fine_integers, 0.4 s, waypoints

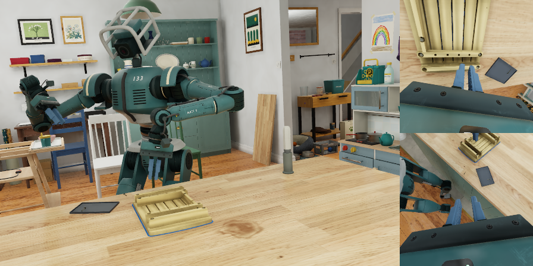R 375 -173 303, 0 64 -77, 97 17 15, 24. L 435 285 108, 15 -17 -97, 55 -81 22, 10. Base. Camera 1469 937 447, -90 -40 -16, -39 92 -8
37485,-17312,30291,-16262,-20474,-7416,2374,43457,28506,10775,28028,8648,1339,995,0,0,0

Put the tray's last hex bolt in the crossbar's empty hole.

37497,-17318,30291,-16263,-20476,-7430,2374,45475,19121,9682,28433,6373,7683,997,-1,4,-7
